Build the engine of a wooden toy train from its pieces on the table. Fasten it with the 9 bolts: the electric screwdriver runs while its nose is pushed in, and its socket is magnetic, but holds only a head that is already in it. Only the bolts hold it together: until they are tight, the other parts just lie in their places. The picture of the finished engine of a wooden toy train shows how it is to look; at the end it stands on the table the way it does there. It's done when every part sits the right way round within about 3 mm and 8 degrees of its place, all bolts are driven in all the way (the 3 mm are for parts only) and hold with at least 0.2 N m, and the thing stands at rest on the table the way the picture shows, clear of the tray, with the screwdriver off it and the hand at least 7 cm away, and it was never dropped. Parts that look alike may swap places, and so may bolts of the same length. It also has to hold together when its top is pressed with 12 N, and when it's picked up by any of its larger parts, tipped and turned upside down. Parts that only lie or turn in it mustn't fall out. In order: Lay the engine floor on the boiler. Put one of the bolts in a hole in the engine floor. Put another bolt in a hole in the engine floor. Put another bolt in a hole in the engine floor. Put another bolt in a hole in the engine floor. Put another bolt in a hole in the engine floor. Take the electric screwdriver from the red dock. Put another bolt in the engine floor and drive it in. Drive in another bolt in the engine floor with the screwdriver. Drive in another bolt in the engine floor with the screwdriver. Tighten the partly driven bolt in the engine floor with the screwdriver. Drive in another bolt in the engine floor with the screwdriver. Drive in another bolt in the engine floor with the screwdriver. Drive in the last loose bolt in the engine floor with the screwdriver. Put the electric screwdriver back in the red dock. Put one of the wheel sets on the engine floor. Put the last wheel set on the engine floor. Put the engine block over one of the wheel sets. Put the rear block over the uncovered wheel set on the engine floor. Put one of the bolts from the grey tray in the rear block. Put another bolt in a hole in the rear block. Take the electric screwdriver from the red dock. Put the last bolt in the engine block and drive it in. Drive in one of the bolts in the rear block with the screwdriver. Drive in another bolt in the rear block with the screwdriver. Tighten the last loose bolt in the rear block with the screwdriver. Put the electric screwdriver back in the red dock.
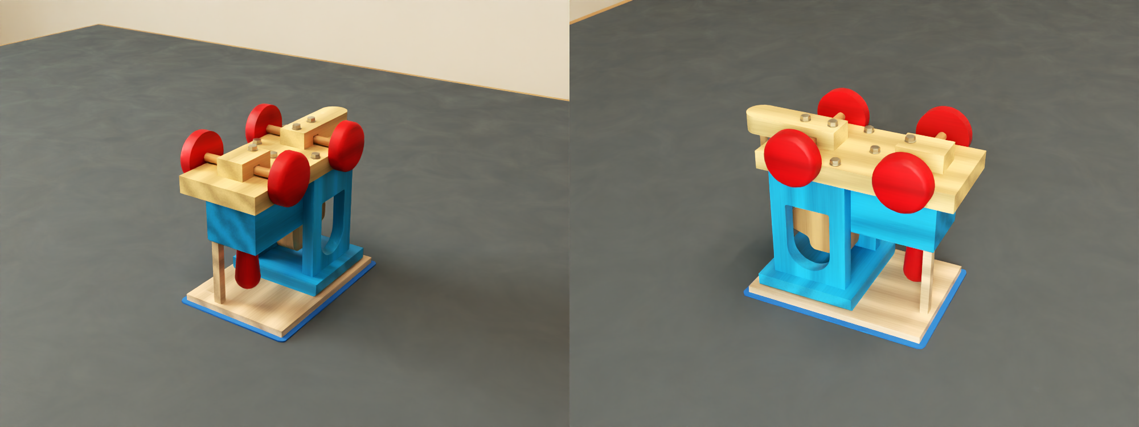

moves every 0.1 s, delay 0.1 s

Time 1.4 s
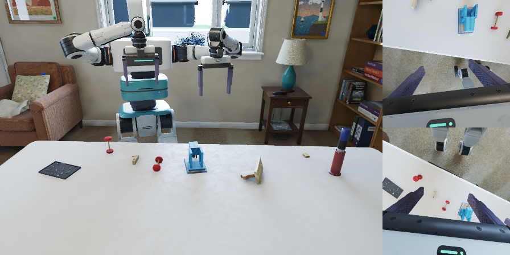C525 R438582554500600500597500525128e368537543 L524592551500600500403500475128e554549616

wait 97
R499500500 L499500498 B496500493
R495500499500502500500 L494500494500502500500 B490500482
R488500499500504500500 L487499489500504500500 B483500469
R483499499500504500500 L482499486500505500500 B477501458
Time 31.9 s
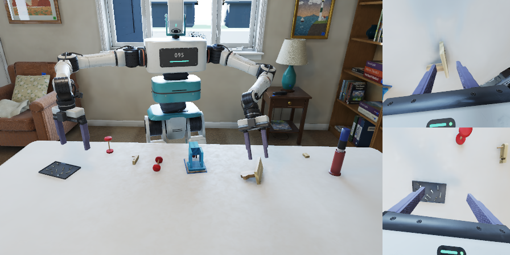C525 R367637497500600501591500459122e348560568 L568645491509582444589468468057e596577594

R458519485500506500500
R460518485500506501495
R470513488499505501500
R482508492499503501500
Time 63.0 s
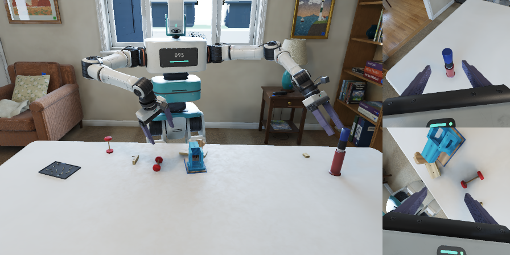C525 R470629516519590539424539448108e397559531 L650617497548571449427500432091e602550602

R546506512510526514500
R546509510510527515500
R545513510509528516503
R542516509508527516500
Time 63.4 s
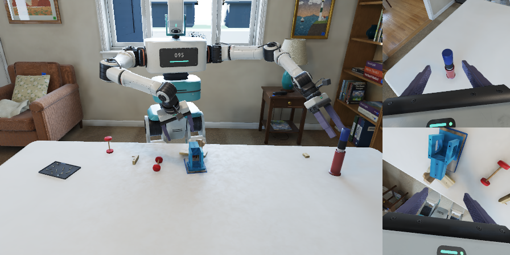C525 R490633521516587547404524489103e418561529 L650618496548571449427500432091e602550602

R539517508507525516500
R530519508505519513500
R521522509503512508500
R511523508501507503500
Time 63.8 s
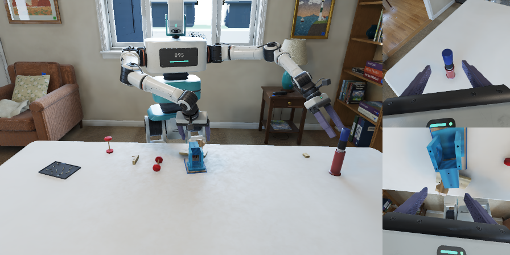C525 R505641526513585550402501522107e435566531 L650618496548571449427500432091e602550602

R504522507
R501518505
R501513504500500500503
R501506502
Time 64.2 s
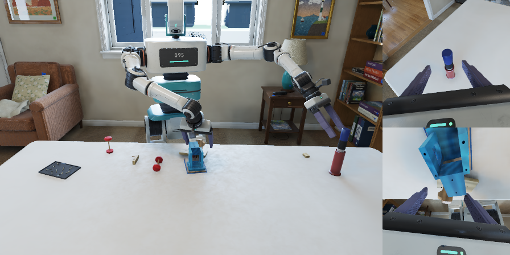C525 R507649528514585550403500526107e436570532 L650618496548571448427500432091e602550602

hold
hold
R500500499499500500503
R500500500499500500496
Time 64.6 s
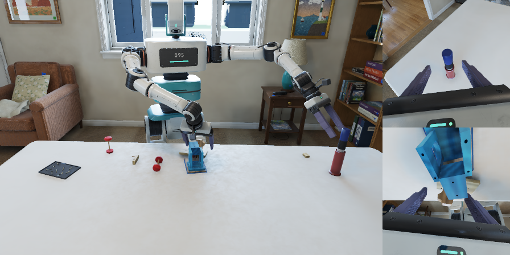C525 R507651529513585550403500526110e436571532 L650618496548571448427500432091e602550602

hold
hold
hold
hold
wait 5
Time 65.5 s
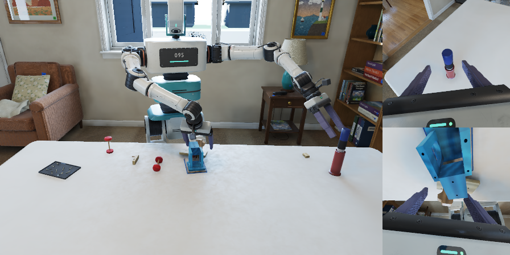C525 R507651529513586550403500526106e436571532 L650618496548571448427500432091e602550602

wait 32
L499500500500500500503
R495498498500496497500e495495497 L493501502499499502500
R488494496499492494500 L485502504498498506496e503498508
R478489494496487489500 L472504508496496513500
R470485493494480483500 L460506512495493519490
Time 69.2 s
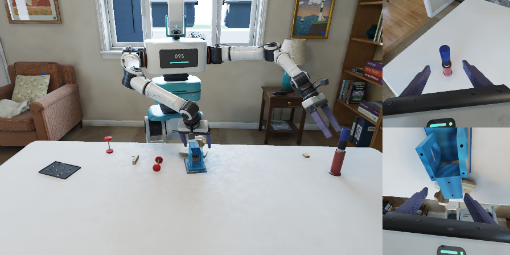C525 R502648527516586549402510514106e429567530 L643619498542574447430490430094e604549605

R463483491493476480500 L453510516495491522500
R460481488492474479500 L449509515496490524500
R458482488490474480500 L448510517497490525497
R457485489487475481504 L448509517498489525494
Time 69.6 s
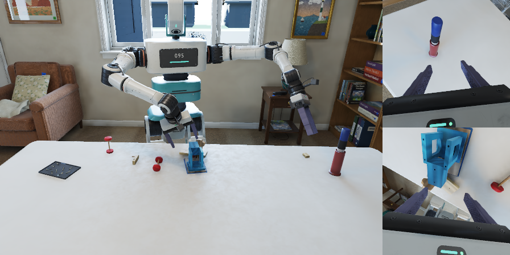C525 R487641523523586546409536480106e411565529 L624622504526581447446467423080e606550612

R457488489486475482500 L448509517499489525500e504501513
R456491488485475484500 L447508516500489525500
R454494488483475486500 L448508516502489524500
R452495487481475489500 L447509517503489524495
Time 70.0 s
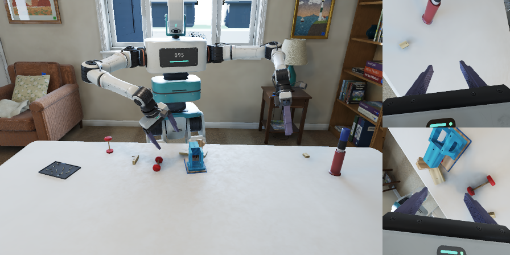C525 R465636517532588534440547435110e383562536 L599627512502586449480450416078e608552619

R452494487481474492500 L447508518504488524500
R452494487481474495500 L448508517505488524497
R452496487481475497500 L449508516507489523500e500502501
R452497487481475499500 L449508516508489523497
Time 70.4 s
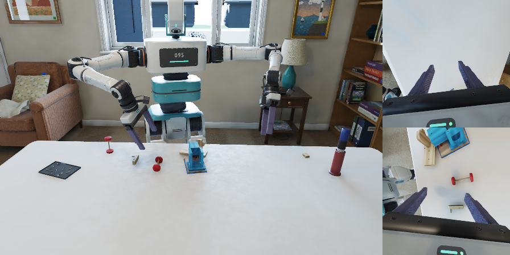C525 R444634512530594519476527407110e366561547 L576630520480586453513455412070e609553621

R452498487482474502505 L449507516509489523500
R453499487483475503504 L450509517509489522497
R452501487485475505500 L449510518511489522500
R450502488487475507500 L447508518512490522500e498504492
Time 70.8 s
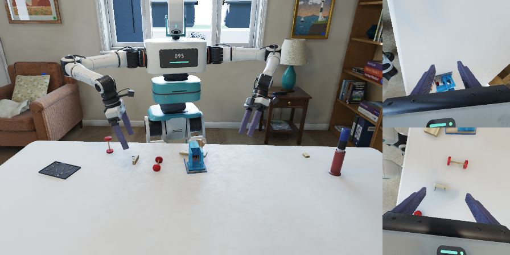C525 R422633506522597504513501401114e356560557 L553634527459582460541478412064e609556620

R449502487489476509500e487495517 L448507517513490521500
R450503487491477510500 L449506517514490520495
R451503487492477511500 L450506517514491519500
R451504487494477511504 L452506516514492518500
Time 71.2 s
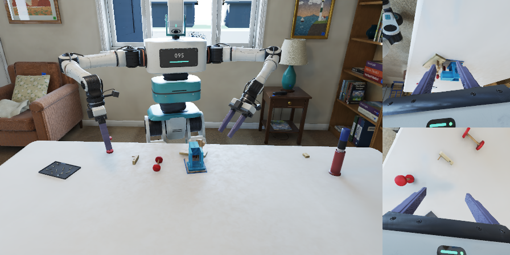C525 R400634500509599494548491413114e350559564 L531637534440574469556511418059e607558614

R451503488496479511500 L459508513513494515500
R451504489498480510505 L467512509510496511500
R451506489500482509500 L476517503505498506500
R452509489501484507500 L484519498501499502503
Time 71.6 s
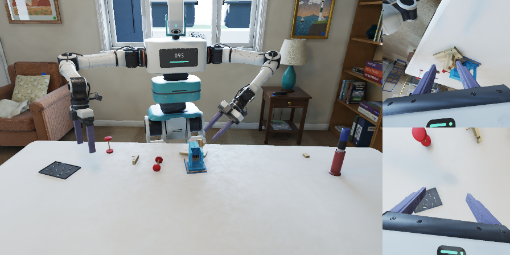C525 R379636495497600492573497432119e349559567 L516642538430567475558532425059e605564607

R453511490502486504500 L491516497
R454513491504489500500 L495510498500500500500
R457514491504492498500 L498505499500500500495
R462514492504494497504
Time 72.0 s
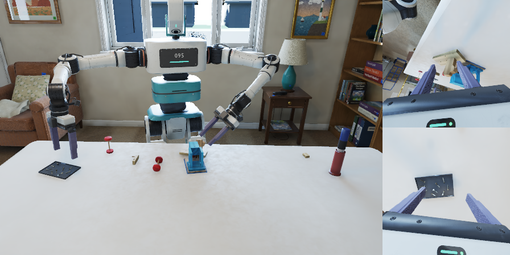C525 R358642491497600497584501446119e350561566 L513647537430567475558533426062e603567604

R472510495503495498500e507501489
R481507497502497499500 L500500500500500500506
R489504498
R496502499500499500504
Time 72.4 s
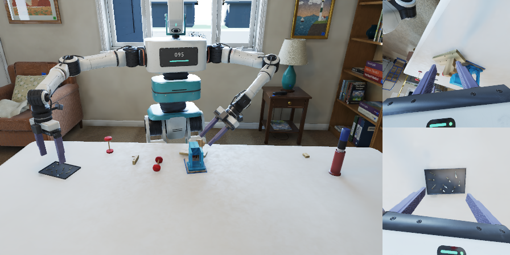C525 R349645489500600501587500450123e352561562 L513647537430567475558533426057e603566604

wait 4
R500500500500500500503
hold
hold
hold
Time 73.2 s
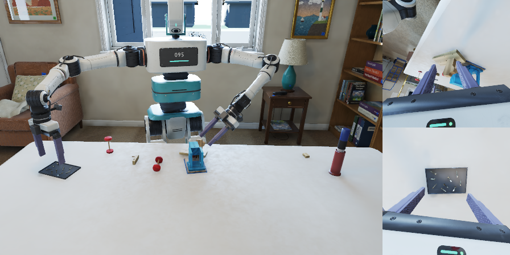C525 R349645489500600500587500451123e352562562 L513647537430567475558533426058e603566604

R500500500500500500503
R500500500500500500494
hold
hold
R500500500500500500504
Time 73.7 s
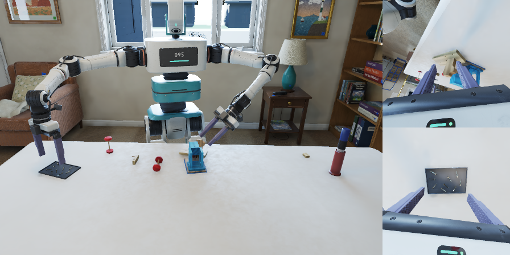C525 R349645489500600500587500451121e352562562 L513647537430567475558533426058e603566604

hold
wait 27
L500500500499501499500
L498498499498504495500
L496494497496508490500
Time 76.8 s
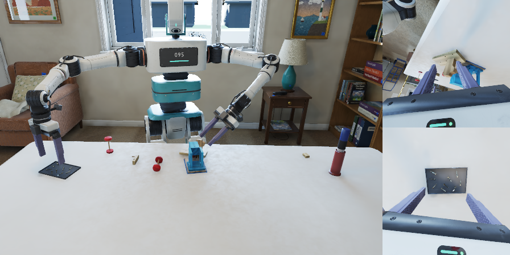C525 R349645489500600500587500451120e352562562 L512647537432569475557530424058e602565602

L494490495493514482500
R500500500 L494488494492520476504
L494486492493524473500
L494486491494526473500
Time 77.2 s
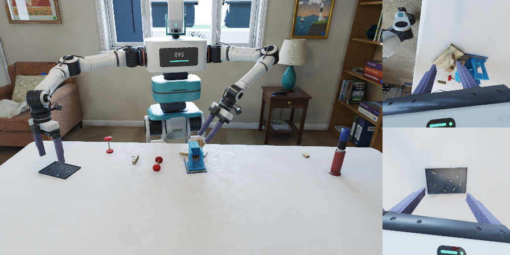C525 R349645489500600500587500451120e352562562 L510642534451586484538504408058e593549588

L494485491496528474500
L493485492498529475500e453471466
L493485493501528476500
L494489494502526479500
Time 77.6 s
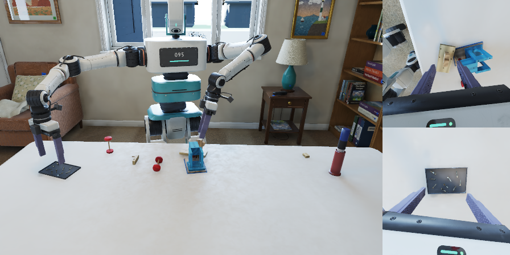C525 R349645489500600500587500451120e352562562 L507635530483598495495495400062e574537573

L495499496503520485500
L497510498502512491503
L499519498501505496500
L500522498
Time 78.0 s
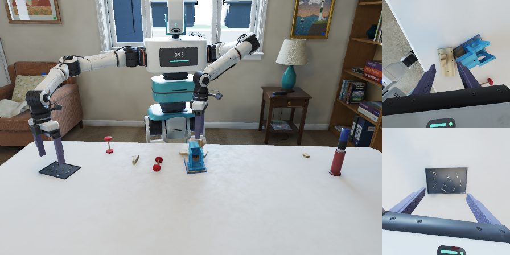C525 R349645489500600500587500451120e352562562 L506638529498600501474500403062e562538567

L500518500
L500515500
hold
hold
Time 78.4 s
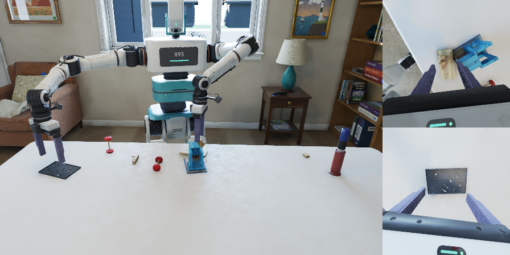C525 R349645490500600500587500451120e352562562 L506640529498600498474498403063e563539566

hold
L500514500503500500503
L500514500504500500503
L500514500504500500503
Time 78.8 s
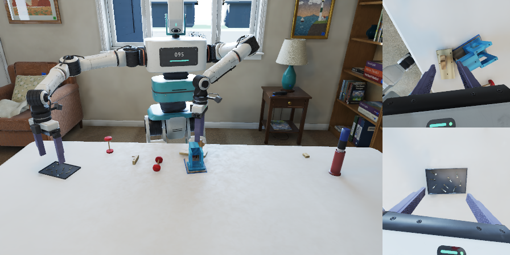C525 R349645490500600500587500451120e352562562 L506640529497600498474497403062e563539567

L500514500503500499503
L500515500503500499503
L500514500504500500503
L500514500504500500503
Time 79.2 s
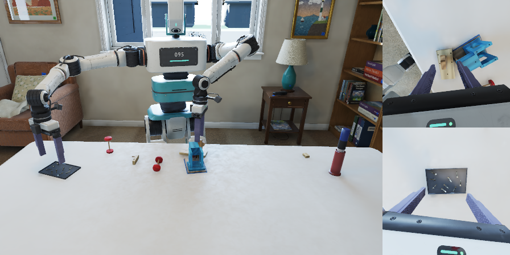C525 R349645490500600500587500451120e352562562 L506640529498600498474497403063e563539567

L500514500503500500503
L500514500503500499503
L500514500504500499497
hold
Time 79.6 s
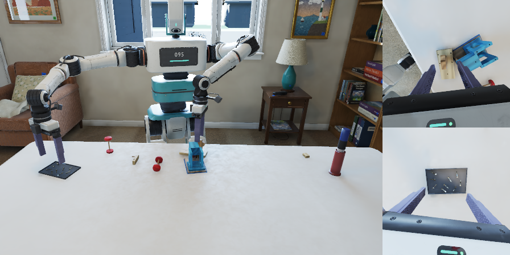C525 R349645490500600500587500451120e352562562 L506640529498600498474497403064e563539567

hold
hold
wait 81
L501513502
L500508502
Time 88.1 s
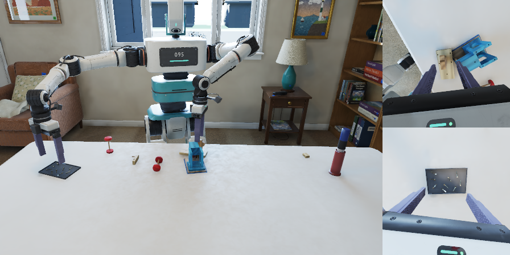C525 R349645490500600500587500451120e352562562 L506640528498600498474497403059e563539566

L500502502
L499497501504501500500
L499494501504501500500
L499501501503500500500
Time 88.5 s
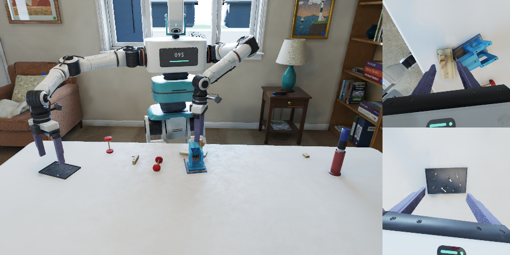C525 R349645489500600500587500451120e352562562 L505639529498600501473501404061e562539566

L499511500502500500500
L500518500
L500523501
L501527501
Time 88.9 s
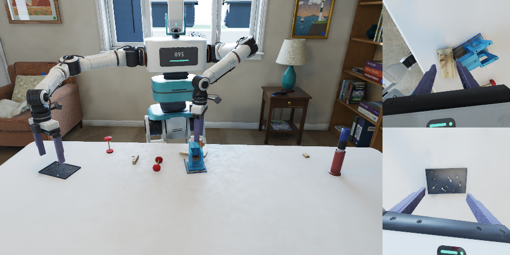C525 R349645490500600500587500451120e352562562 L505640529498600501473501404058e562540566

L501529501
L502530502
L500503497501500500503
L500502497501500500503
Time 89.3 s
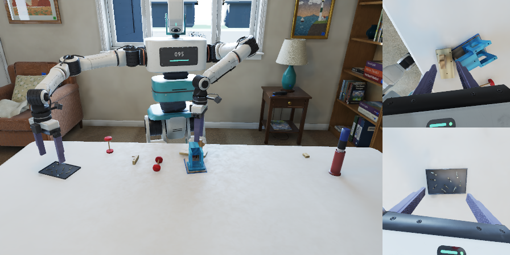C525 R349645490500600500587500451120e352562562 L505640528497600497473497404060e563539567

L499503496502500500497
hold
hold
R501502499 L501502502502500500507
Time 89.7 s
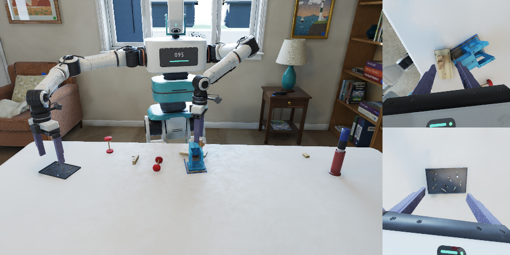C525 R349645489500600500587500451120e352562562 L505640527497600498473497404058e563540566

hold
R500500500 L500503502
L500503502
hold
hold
